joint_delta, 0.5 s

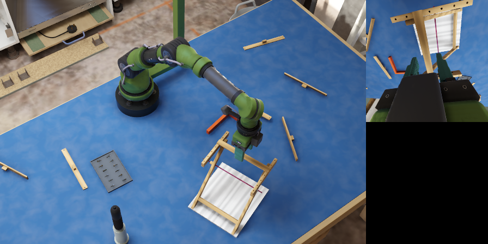R joints -11 40 -5 53 -31 105 -45, 524 85 231, 0 0 -100, 35 -94 0, 44. Camera 1139 -574 1605, -48 33 -81, 57 82 0

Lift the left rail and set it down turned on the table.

R501499501513507483508500
